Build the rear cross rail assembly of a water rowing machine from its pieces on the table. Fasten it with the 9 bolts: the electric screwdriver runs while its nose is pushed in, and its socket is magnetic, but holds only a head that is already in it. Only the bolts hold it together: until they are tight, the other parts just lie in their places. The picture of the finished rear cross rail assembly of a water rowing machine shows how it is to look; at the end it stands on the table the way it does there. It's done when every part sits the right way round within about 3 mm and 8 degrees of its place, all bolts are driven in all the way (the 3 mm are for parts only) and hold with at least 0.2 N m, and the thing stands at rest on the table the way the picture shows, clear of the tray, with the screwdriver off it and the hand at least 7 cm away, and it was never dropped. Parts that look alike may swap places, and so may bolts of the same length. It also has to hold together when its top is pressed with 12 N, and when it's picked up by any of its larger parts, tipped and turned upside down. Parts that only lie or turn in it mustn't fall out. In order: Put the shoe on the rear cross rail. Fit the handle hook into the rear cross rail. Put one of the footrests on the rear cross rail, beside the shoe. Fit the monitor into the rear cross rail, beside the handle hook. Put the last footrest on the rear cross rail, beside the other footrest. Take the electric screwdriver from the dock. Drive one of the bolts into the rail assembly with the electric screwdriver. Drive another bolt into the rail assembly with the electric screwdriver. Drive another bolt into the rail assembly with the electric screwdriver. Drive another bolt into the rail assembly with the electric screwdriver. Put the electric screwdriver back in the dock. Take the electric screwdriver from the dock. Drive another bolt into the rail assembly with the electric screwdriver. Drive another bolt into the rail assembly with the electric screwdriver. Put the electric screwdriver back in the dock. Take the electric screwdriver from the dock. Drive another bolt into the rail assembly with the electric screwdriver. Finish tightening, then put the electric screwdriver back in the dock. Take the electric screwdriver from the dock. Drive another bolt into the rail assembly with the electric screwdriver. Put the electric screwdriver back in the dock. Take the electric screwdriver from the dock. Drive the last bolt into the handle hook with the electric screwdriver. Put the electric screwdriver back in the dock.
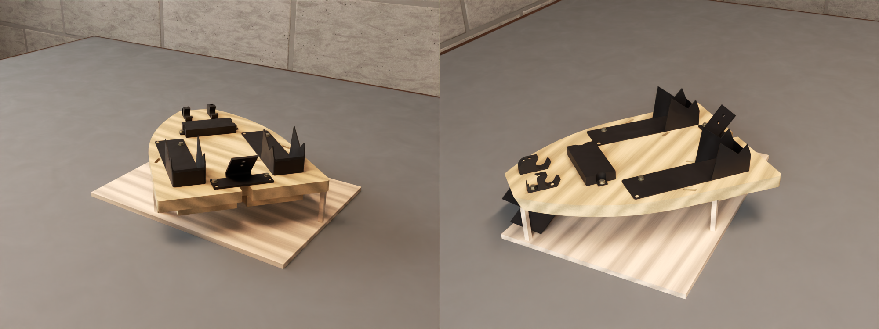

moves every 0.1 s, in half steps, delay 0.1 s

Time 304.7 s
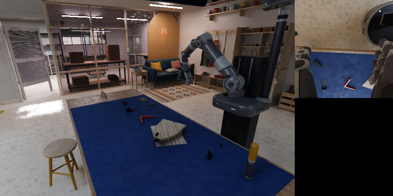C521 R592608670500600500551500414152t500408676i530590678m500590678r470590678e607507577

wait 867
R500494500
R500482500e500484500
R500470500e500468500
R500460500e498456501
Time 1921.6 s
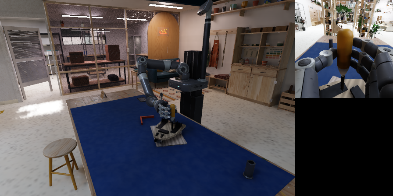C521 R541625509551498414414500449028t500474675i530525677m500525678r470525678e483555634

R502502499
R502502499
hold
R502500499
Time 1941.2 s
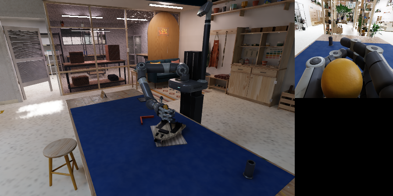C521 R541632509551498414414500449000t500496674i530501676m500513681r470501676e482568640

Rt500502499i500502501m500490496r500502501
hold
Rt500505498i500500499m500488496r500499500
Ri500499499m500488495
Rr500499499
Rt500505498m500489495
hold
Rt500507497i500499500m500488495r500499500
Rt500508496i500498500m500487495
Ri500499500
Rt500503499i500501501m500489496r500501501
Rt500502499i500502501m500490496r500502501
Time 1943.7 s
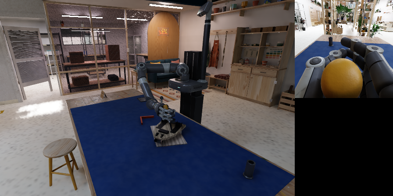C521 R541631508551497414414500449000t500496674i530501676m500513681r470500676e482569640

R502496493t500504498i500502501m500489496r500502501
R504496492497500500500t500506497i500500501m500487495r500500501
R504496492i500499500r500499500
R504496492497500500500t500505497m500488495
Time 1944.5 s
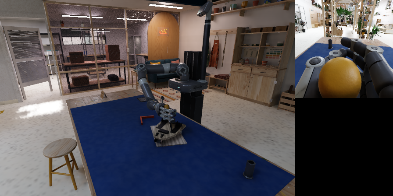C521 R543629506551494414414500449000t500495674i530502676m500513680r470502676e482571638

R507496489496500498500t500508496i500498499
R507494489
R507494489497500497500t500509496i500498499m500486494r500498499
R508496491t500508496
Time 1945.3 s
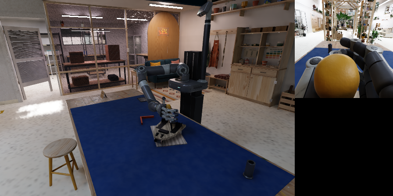C521 R546627501551489415414499449000t500496674i530500675m500513681r470500676e482576634

R507496489t500501499i500503501m500490496r500503501
R505496491499502498500t500499500i500504501m500491496r500504501
R505496491497502497500t500501500i500503501r500503501
R505496491t500509496i500497499m500487495r500497499
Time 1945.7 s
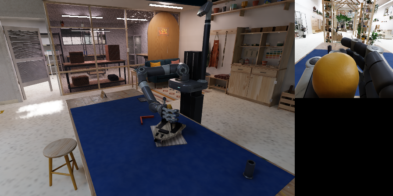C521 R547626498550486414414500450000t500495674i530503676m500513680r470502677e483578633

R505498491497500500500t500514493i500494497m500485493r500494497
R506498492497500500500t500509496i500496499m500487495r500496499
R505498493t500504498i500501500m500489495r500501500
R503500495499500498500i500503502m500489496
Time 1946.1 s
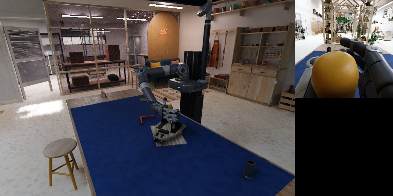C521 R548625496550484415414499450000t500496674i530499675m500513680r470499675e483581632

R503500495t500501499i500504501m500490496r500504501
R503500495t500506497i500500501m500488495r500501500
R503498495499500498500t500508496i500498499m500487494r500498499
Rt500512494i500496498m500485494r500496498
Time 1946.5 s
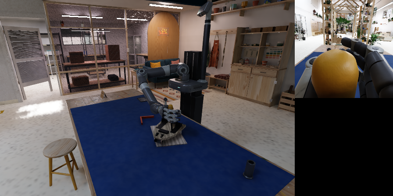C521 R549625495550483415414500450000t500495674i530502676m500513680r470502676e483582630

R502500499t500509495i500498498m500486494r500497499
Rt500509496r500499500
hold
Rt500509495m500485494
Rt500508496i500500501m500486495
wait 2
Rt500505498i500501501m500487495r500501501
Rt500504498i500502501m500488495r500502501
Rt500503499i500503501r500502501
Rt500501500i500503501m500490496r500503501
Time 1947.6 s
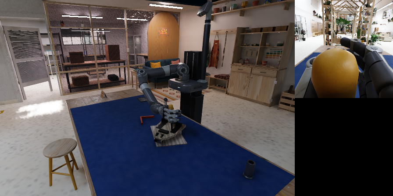C521 R549625495550483415414500450000t500496674i530501676m500513680r470501676e483582630

Rt500504498i500501500m500489495r500501500
Rt500504498m500489496
hold
Rt500507496i500498499m500487495r500498499
hold
Rt500508496
Rt500508496i500498499m500486494r500498499
hold
Rr500499500
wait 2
Rt500507497i500501501m500487495r500501501
Rr500501500
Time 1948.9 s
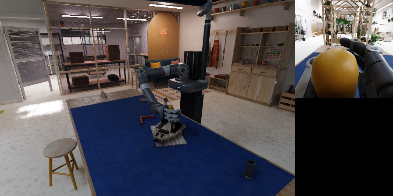C521 R549625495550482415414500450000t500496674i530501676m500513680r470501675e483582630

Rt500506497r500501500
Rt500504498i500501500m500488495r500502500
Rt500505497r500501500
Rt500507497m500487495
Rt500510495i500498499m500485494r500498499
Rt500511495i500497499r500497499
Rt500509495i500498499r500498499
Rt500507496i500500501m500486494r500500501
Rt500505498i500502501m500487495r500502501
Rr500501501
Rt500504499i500502501m500488496r500502501
Rt500503499m500489496
Rt500502499i500502501m500490496r500503501
Rt500498500i500504501m500492496r500504501
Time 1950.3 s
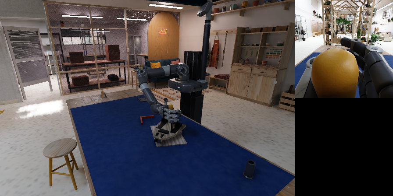C521 R549625495550482415414500450000t500496674i530501676m500513681r470501676e483583630

Rt500499500i500503501m500491497r500503501
Rt500506497i500499499m500488495r500498499
Rt500515493i500493497m500484494r500493497
hold
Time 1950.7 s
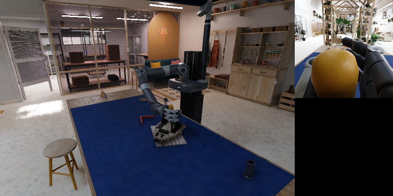C521 R549625495550482415414500450000t500495674i530503677m500512680r470503677e483583630

Rt500510496i500497499m500487495r500497499
Rt500501500i500505502m500491496r500505502
Rt500497501i500507503m500492497r500507503
Rt500496502i500507503m500493497r500507503
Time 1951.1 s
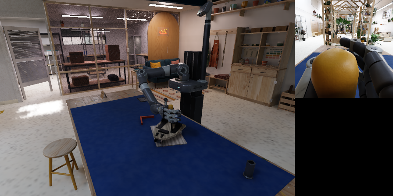C521 R549625495550482415414500450000t500495674i530502676m500513681r470502676e483583630

Rt500502499i500501501m500490496r500501501
Rt500508496i500497498m500488495r500497498
Rt500507497i500497499m500489496r500497499
Ri500498499r500498499
Rt500508496i500498499m500488495r500498499
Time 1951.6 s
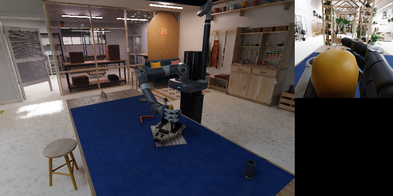C521 R549625495550482415414500450000t500495674i530502676m500512680r470502676e483583630

Rt500505498i500501500m500490496r500501500
Ri500501500r500501500
Rt500506497i500499500m500488495r500499500
Rt500507497i500499500r500499500
hold
Rt500505498i500501501m500489496r500501501
Rt500503499i500502501m500490496
Rt500502499m500491496r500502501
Rt500499500i500503501m500492497r500503501
hold
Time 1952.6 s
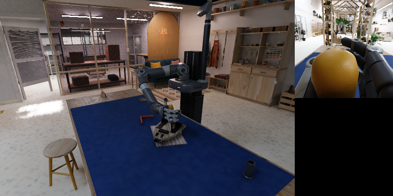C521 R549625495550482415414500450000t500494675i530504677m500512680r470504677e483583630

Rt500504498i500500499m500490496r500500499
Rt500509496i500496498m500488495r500496498
Rt500512495i500495498m500487495r500495498
Rt500513494i500495498m500486494r500495498
Rt500507497i500499500m500489495r500499500
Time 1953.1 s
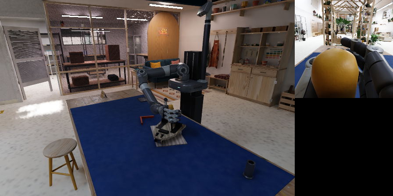C521 R549625495550482415414500450000t500495674i530500675m500512681r470501676e483583630

Rt500501500i500504502m500491497r500504502
Rt500499500m500491496
Rt500499500i500505502m500492497r500504502
Rt500501500i500502501m500492497
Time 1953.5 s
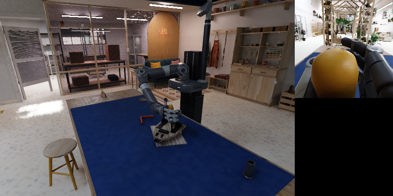C521 R549625495550482415414500450000t500494675i530504677m500512680r470504677e483583630

Rt500507497i500498499m500489496r500498499
Rt500508496m500489495
Rt500504498i500499499m500491496r500499499
Rt500504498m500490496
Rt500507496i500499499m500488495r500499499
Rt500509496i500497499m500487495r500498499
Rt500511495m500486495r500497499
Rt500512494i500497499m500485494r500497499
Rt500507497i500501500m500488495r500500501
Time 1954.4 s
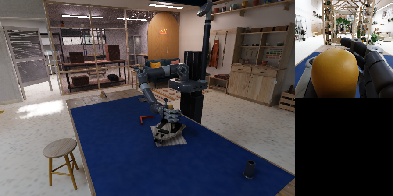C521 R549625495550482415414500450000t500496674i530500675m500513680r470500675e483583630

Rt500503499i500503501m500489496r500503501
Rt500502499m500490496
Rt500502499i500503501r500503501
Rt500505497i500500501m500489495r500501500
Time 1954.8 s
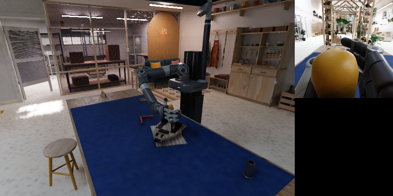C521 R549625495550482415414500450000t500495674i530502676m500513680r470502676e483583630

Rt500508496i500498499m500488495r500498499
Rt500509496m500487495
Rt500509496r500497499
Ri500498500
Rt500507497i500500501m500487495r500499500
Rt500505498i500501501m500488496r500502501
Rt500501499i500503501m500490496r500504501
Rt500499500i500504501m500492497r500505502
Rt500502499i500502501m500491496r500502501
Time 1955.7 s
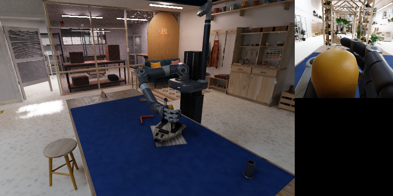C521 R549625495550482415414500450000t500495674i530502676m500513680r470502676e483583630

Rt500510496i500497499m500487495r500497499
Rt500512494i500495498m500486494r500495498
Rt500511495i500485491m500475487r500485491
Rt500508495i500454453m500440445r500451449
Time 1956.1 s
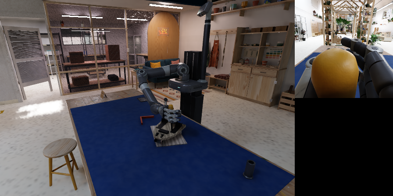C521 R549625495550482415414500450000t500496674i530501676m500512680r470501676e483583630

Rt500510492i500453395m500439385r500452391
Ri500497367m500472350r500497365
Rt500515491i500532395m500484349r500532396
Rt500518492i500540447
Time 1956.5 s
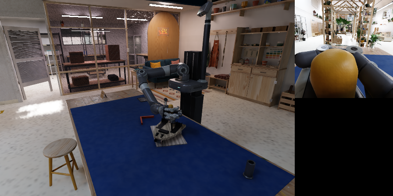C521 R549625495550482415414500450000t500487674i530450580m500502677r470450579e483583630

Rt500521490i500536463r500534461
Ri500540463r500538459
Rt500526490i500544462r500543458
Rt500529490i500548462r500547458
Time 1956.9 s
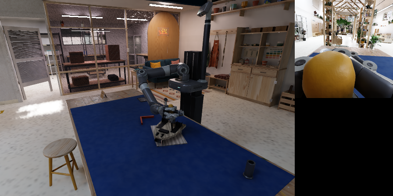C521 R549625494550482416414498449000t500481673i530458562m500497671r470459563e483583630

Rt500531488i500552462r500550458
Rt500533487i500554463r500552460
Rt500536485
Rt500537485
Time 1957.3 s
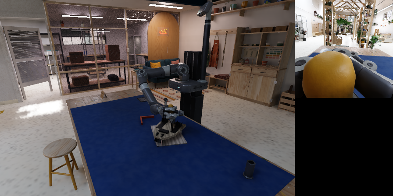C521 R549625494550482416414498449000t500482674i530458562m500497671r470460563e483582630

Rt500536485
hold
Rt500534486
hold
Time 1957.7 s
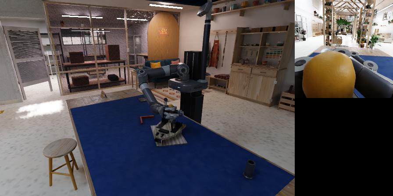C521 R549625494550482415414498449000t500483674i530458562m500499672r470460563e483583630

Rt500533486
Rt500533486
Rt500533487
hold
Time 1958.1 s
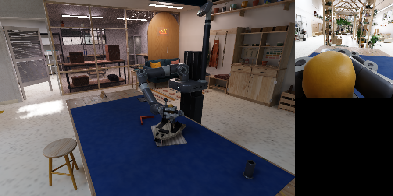C521 R549625494550482415414498449000t500483675i530458562m500499672r470460563e483583630

hold
Rt500532487
hold
Rt500532488
Rt500532487
hold
hold
hold
Rt500532488
Rt500532487
hold
Rt500532488
Rt500532487
hold
hold
hold
hold
hold
Rt500533487
hold
hold
hold
hold
hold
Rt500533486
hold
Rt500533487
Rt500533486
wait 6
Rt500533485
Rt500533486
Rt500533485
hold
hold
hold
Rt500533485
hold
hold
hold
hold
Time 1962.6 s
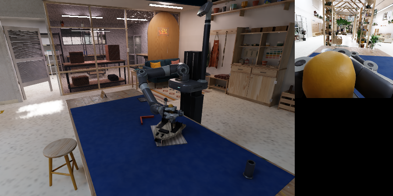C521 R549625494550482416414498449000t500484675i530458562m500499672r470460563e483583630

Rt500533486
hold
hold
hold
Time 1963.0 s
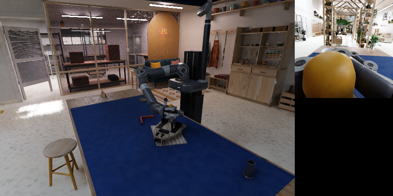C521 R549625494550482416414498449000t500484675i530458562m500499672r470460563e483583630

hold
hold
hold
hold
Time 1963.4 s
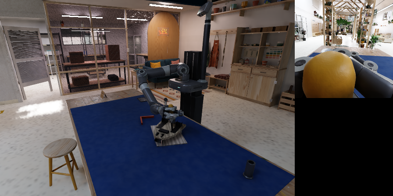C521 R549625494550482415414498449000t500484675i530458562m500499672r470460563e483583630

hold
hold
hold
hold
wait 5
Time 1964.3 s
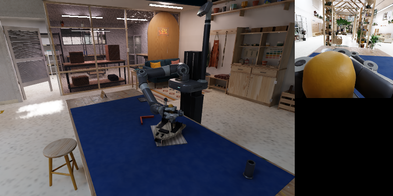C521 R549625494550482416414498449000t500484675i530458562m500499672r470460563e483583630

hold
hold
hold
hold
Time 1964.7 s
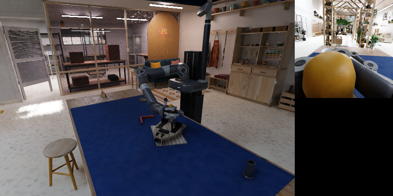C521 R549625494550482416414498449000t500483675i530458562m500499672r470460563e483583630

hold
hold
hold
hold
hold
Rt500532486
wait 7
Rt500532487
hold
hold
hold
hold
Ri500554463
hold
hold
hold
hold
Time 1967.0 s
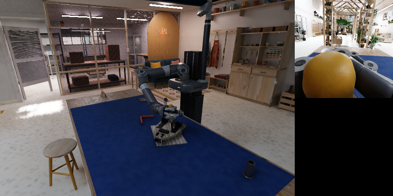C521 R549625494550482416414498449000t500483675i530458562m500499672r470460563e483583630

Rt500533486
hold
hold
hold
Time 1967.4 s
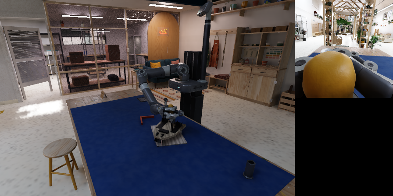C521 R549625494550482416414498449000t500483675i530458562m500499672r470460563e483583630

hold
hold
hold
hold
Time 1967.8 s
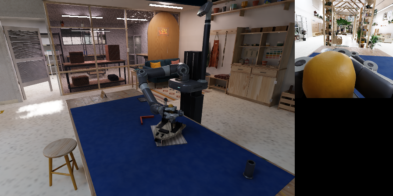C521 R549625494550482416414498449000t500483675i530458562m500499672r470460563e483583630

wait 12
Rt500533485
hold
hold
hold
R498502501
R499502498
R499502498
R497500500
R497498500
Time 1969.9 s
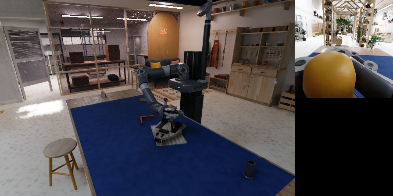C521 R549625494550482415414499449000t500483675i530458562m500499672r470460563e483582630

R497496500
R498494501
R498492501
R500488503501500502500
R500488503
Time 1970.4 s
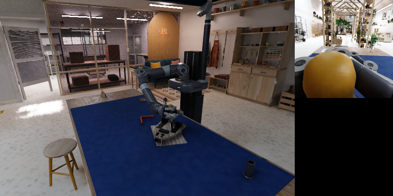C521 R548624494549481415414500450000t500483675i530458562m500499672r470460563e483582630

R500490500t500533486
hold
hold
R501498502
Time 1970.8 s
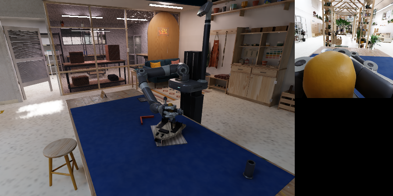C521 R548622494550482415414499450000t500483675i530458562m500499672r470460563e483581631

R501498502504500502500
R500498500
hold
hold
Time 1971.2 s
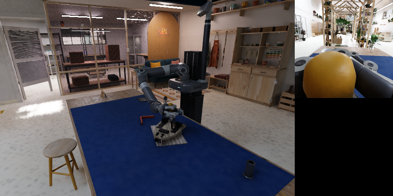C521 R549622494550483415414500450000t500483675i530458562m500499672r470460563e483580631

hold
R500496500
R498492501
R498486501
R498478504
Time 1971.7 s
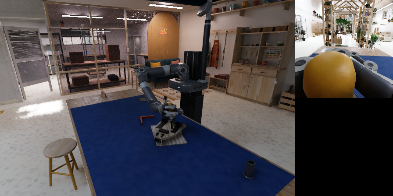C521 R548620494550483415414500450000t500483675i530458562m500499672r470460563e483579631

R500472503
R501470502
R500474500
R498484501
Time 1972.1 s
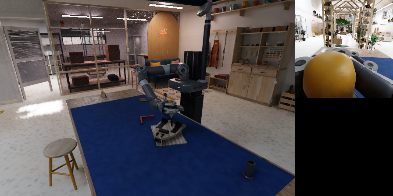C521 R548615495550483415414500450000t500483675i530458562m500499672r470460563e482576632

R498490501
hold
hold
hold
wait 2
